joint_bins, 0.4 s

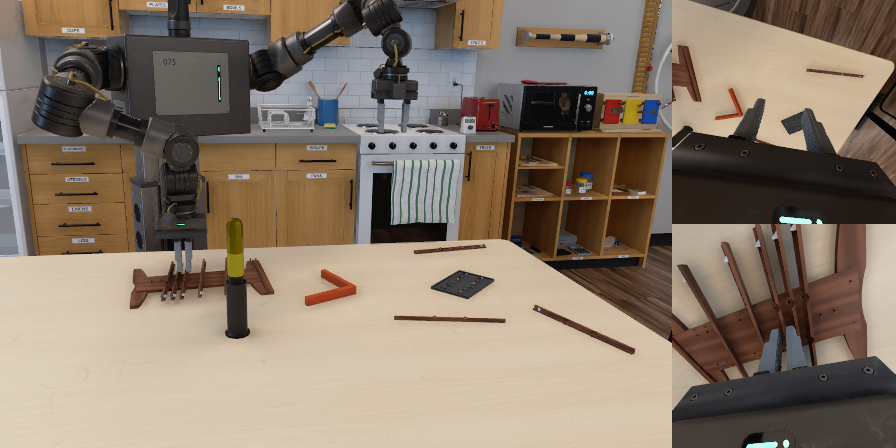R joints 80 24 -108 104 -70 -14 14, 458 -171 47, 1 0 -100, -43 -90 0, 8. L joints 130 35 -134 91 -72 32 113, 554 368 352, -1 0 -100, 41 91 -1, 50. Torso joints 760. Base. Camera 1668 -612 503, -78 56 -27, 58 81 2

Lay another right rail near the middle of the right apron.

144 127 121 139 129 138 139 21 89 144 138 111 134 98 25 107 127 128 128 128
